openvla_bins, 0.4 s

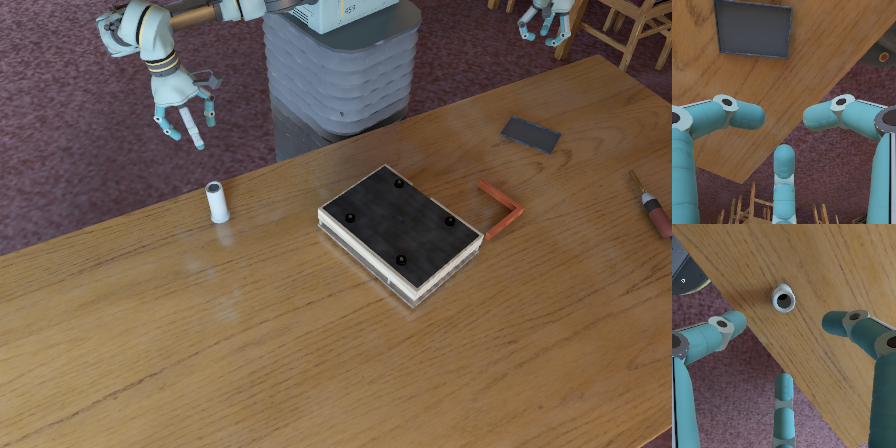R -295 -193 1117, 18 68 71, -60 65 -47, 69, tips 0 -43 147, 37 21 147, -37 21 147. L 521 -470 1355, -1 64 77, -100 3 -4, 34, tips 0 25 132, 22 -12 133, -22 -12 133. Base. Camera 1002, 1 -64 -77

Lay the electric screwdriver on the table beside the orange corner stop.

done
